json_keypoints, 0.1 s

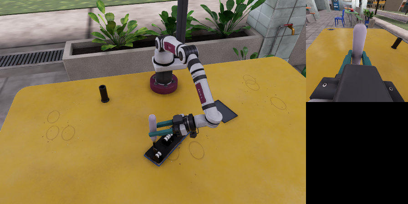R 479 -153 166, -20 -93 -31, -98 21 -1, 29. Camera 1053 -237 860, -73 11 -68, 18 98 -2
{"arm": {"points": [503.1, -41.7, 203.4, 503.3, -158.6, 166.7, 455.0, -148.0, 166.2]}}

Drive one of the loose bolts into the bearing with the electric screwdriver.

{"arm": {"points": [505.1, -42.9, 203.0, 490.8, -156.8, 166.5, 471.2, -152.5, 166.3]}}
